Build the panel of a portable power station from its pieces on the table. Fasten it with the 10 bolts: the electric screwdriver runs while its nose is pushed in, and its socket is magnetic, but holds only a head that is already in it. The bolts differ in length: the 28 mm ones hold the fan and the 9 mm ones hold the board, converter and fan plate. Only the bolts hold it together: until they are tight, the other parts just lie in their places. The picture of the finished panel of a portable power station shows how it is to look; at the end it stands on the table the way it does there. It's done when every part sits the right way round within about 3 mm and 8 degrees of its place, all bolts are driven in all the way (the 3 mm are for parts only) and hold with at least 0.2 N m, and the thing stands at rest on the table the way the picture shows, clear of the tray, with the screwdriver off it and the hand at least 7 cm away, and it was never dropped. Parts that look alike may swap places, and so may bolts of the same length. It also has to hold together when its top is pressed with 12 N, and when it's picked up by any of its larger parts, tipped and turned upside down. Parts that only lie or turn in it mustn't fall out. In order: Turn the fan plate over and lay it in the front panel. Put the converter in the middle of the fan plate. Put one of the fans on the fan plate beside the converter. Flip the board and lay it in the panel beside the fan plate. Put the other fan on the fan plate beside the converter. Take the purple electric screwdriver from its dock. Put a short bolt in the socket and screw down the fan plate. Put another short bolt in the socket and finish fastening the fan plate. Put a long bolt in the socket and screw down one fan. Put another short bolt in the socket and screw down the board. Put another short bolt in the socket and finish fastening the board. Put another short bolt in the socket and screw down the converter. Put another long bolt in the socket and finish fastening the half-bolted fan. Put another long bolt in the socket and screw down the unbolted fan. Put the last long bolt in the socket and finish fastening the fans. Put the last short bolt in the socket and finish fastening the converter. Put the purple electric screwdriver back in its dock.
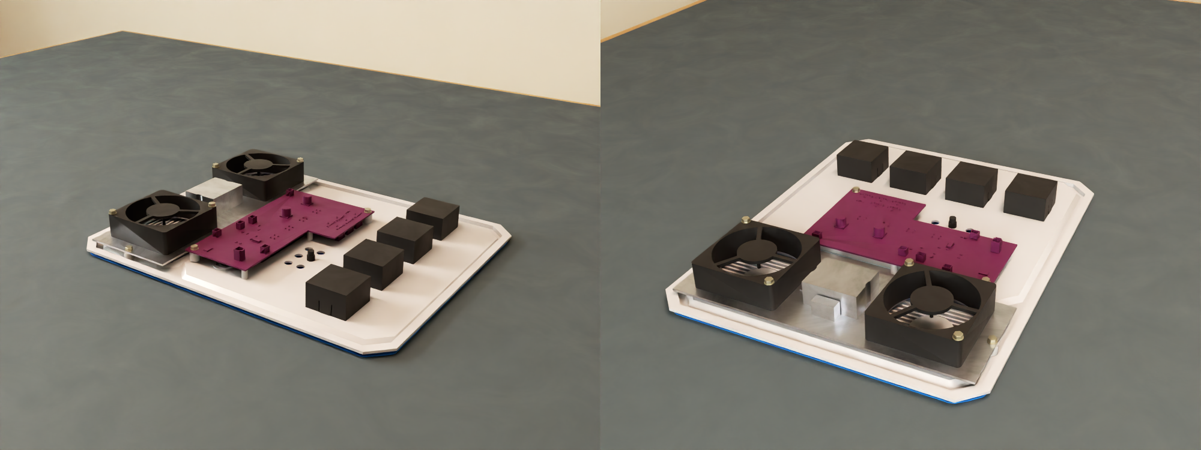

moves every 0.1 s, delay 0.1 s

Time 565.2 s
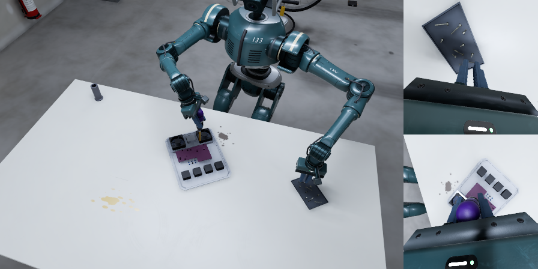C551 R500729449539591487469499405032e460697526 L611772402500600500405500531013e656691457

L499517501500501500500
L499519501
L500516501500501500500
L500510501
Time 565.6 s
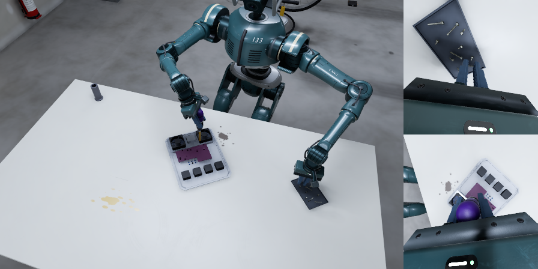C551 R500729449539591487469499405032e460697526 L611779403500600500405500532013e654692456

hold
hold
hold
hold
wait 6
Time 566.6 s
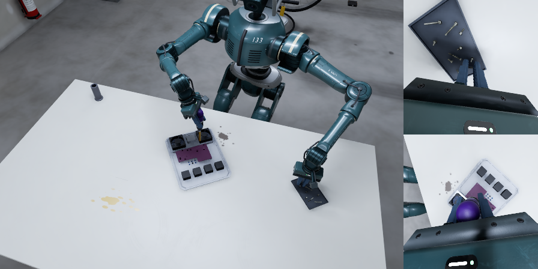C551 R500729449539591487469499405032e460697526 L611780403500600500405500532013e654692455

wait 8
L500501500
L500504500
L500507500
L500506500
L500503501
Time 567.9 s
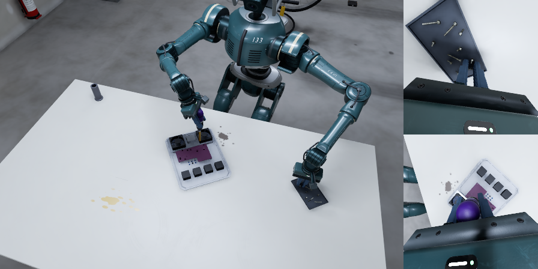C551 R500729449539591487469499405032e460697526 L611782403500600500405500532013e653693455

L500501502
L501501502
L501502502
L500502501
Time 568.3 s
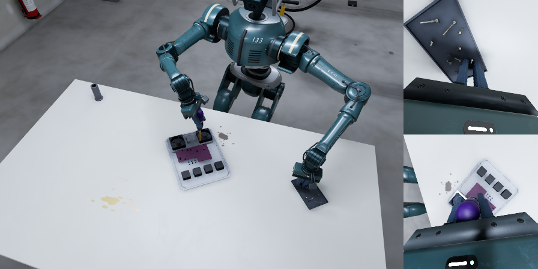C551 R500729449539591487469499405032e460697526 L611783403500600500405500532013e653693455

L500502501
hold
R500500500
L500502500500500500495
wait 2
